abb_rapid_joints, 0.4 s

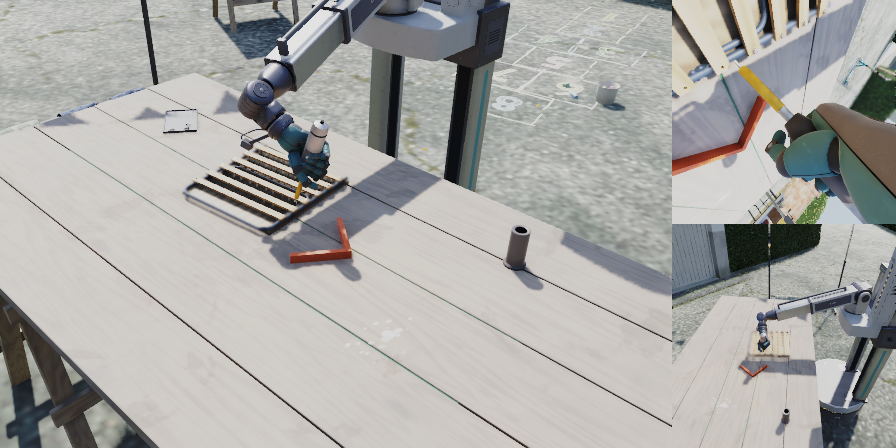R joints -14 76 215 55 -80 160, 703 342 125, 44 81 -38, -85 24 -46, 0, tips 36 65 102, 19 31 74, 6 29 74, -8 26 69, -21 27 70. Torso joints 691. Base. Camera 1573 1208 853, -61 -56 -56, -69 73 1
MoveAbsJ [-13.7,76.1,214.6,55.1,-79.9,159.9], vmax, fine, tool0;
g_MoveTo 0.0;
Set_thumb [36.1,65.3,101.7];
Set_index [19.0,31.5,73.5];
Set_middle [5.9,29.2,73.8];
Set_ring [-8.3,25.7,69.4];
Set_little [-20.7,27.0,69.6];
Set_torso [691.0];
Set_base [0.0,0.0,0.0];

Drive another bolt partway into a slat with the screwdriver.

MoveAbsJ [-13.7,75.9,216.7,54.8,-79.8,159.9], vmax, fine, tool0;
Set_thumb [34.7,67.5,100.6];
Set_index [19.9,31.4,64.6];
Set_middle [5.9,28.2,72.8];
Set_ring [-9.3,28.7,52.4];
Set_little [-16.7,28.0,51.5];
